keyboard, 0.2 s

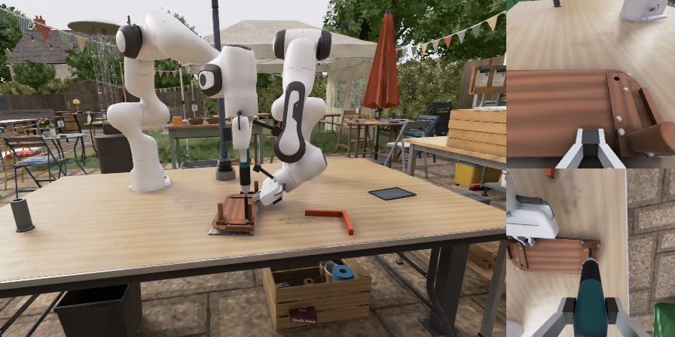R -30 148 726, 1 100 0, -3 0 -100, 31. L 0 346 916, -85 52 8, 10 1 99, 0. Camera 380, -1 25 97, 100 3 0

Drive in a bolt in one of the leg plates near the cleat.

R> e7 x10
